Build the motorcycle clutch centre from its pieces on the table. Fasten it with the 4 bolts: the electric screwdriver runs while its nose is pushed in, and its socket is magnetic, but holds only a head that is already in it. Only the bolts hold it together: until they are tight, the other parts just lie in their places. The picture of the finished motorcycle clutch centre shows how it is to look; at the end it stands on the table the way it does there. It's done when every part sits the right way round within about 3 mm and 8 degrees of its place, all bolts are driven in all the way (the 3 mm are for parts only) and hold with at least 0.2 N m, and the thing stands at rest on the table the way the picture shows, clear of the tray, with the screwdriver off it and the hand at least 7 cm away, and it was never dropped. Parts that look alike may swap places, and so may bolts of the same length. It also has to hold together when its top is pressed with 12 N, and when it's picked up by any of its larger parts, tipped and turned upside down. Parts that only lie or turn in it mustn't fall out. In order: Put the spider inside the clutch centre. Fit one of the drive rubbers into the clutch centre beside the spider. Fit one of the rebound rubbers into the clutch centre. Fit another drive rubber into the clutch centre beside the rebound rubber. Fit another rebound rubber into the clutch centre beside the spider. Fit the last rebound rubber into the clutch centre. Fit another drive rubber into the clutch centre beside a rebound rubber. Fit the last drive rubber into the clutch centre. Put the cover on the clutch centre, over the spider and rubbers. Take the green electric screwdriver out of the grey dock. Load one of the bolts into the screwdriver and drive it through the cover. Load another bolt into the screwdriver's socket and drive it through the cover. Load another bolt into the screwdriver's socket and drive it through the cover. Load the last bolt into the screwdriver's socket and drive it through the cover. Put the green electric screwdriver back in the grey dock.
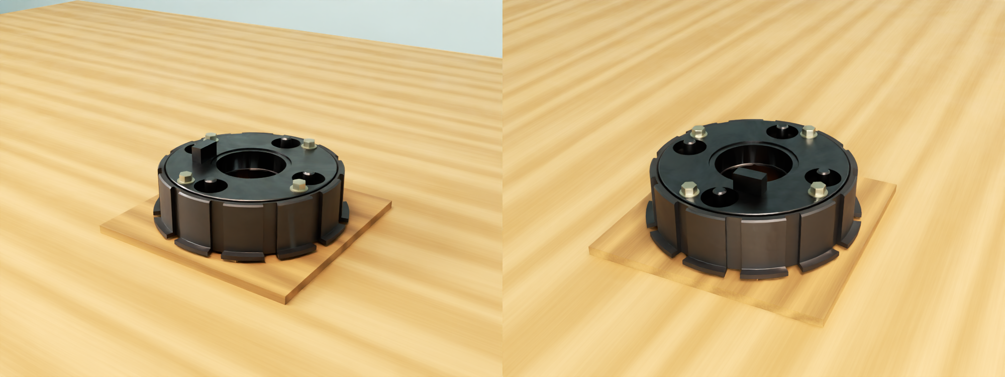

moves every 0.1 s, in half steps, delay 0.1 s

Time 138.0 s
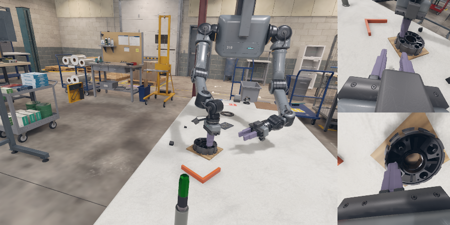C519 R560620468499600498473501596000e551541550 L602608471409530471470499595031e684555555

R500512500
R500512502
R500510502
R500508502
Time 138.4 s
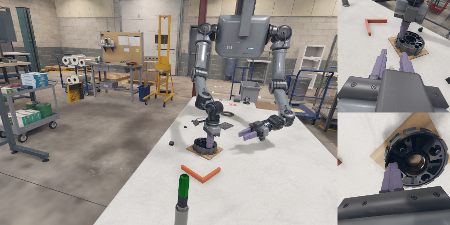C519 R560622467499600498473501596000e551540549 L602608471409530471470499595031e684555555

R500508502
R499508504
hold
hold
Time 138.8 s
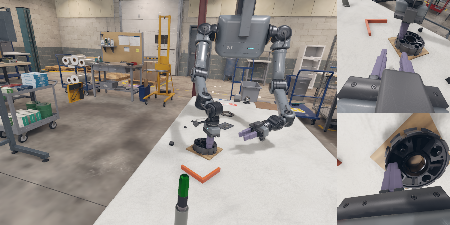C519 R560623467499600498473502596000e551540549 L602608471409530471470499595031e684555555

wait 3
R500504502
R500500502
R500492502
R500482502500500500540e506508510
R500472500500500500540
R501464502500500500540
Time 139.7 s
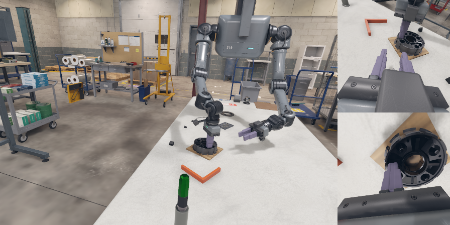C519 R560621467499600498473501596000e551541550 L602608471409530471470499595031e684555555

R502458500500500500540
R502458500500500500540
R502462499500500500540
R500468500502500500540
